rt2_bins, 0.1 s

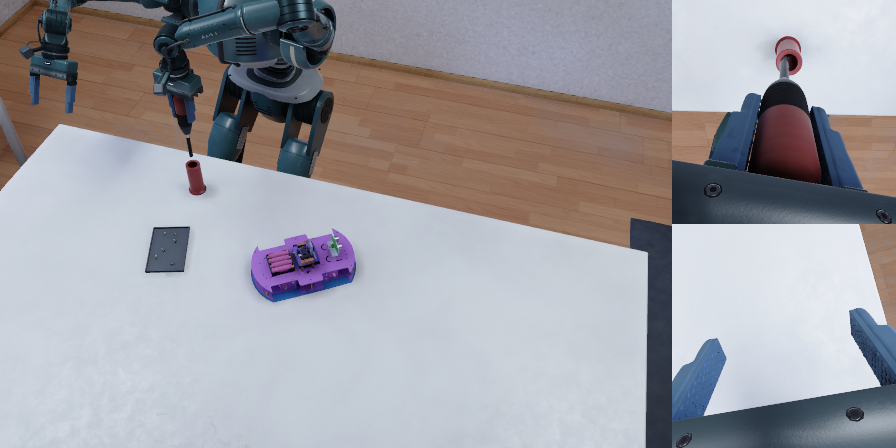R 482 -321 229, 52 8 -85, 15 -99 0, 95. L 388 44 271, 2 0 -100, 0 -100 0, 35. Base. Camera 1404 1029 1378, -59 -32 -74, -48 88 0

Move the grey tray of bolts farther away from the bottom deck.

0 132 145 124 127 131 132 0 133 145 126 127 118 127 255 128 128 128
